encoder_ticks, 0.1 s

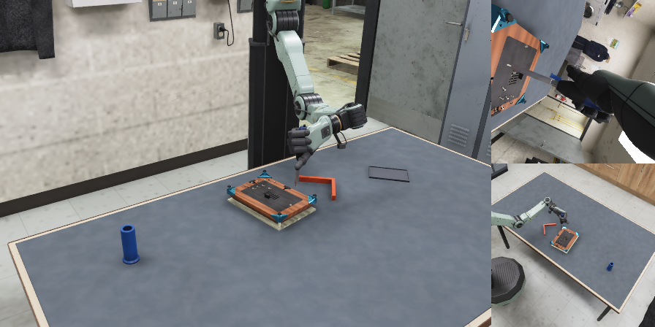R joints -16 41 68 -78 -89 -12, 741 -68 218, -28 -93 -23, 96 -29 1, 0, tips 79 115 94, 28 47 99, 7 41 86, -15 40 76. Torso joints 537. Base. Camera 2132 -265 836, -90 5 -44, 5 100 1
1863,2517,2827,1156,1036,1913,0,79,115,94,28,47,99,7,41,86,-15,40,76,537,0,0,2048

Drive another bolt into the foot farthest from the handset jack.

1858,2498,2877,1211,1103,1886,0,79,115,96,29,47,89,7,45,78,-15,43,70,537,0,0,2048
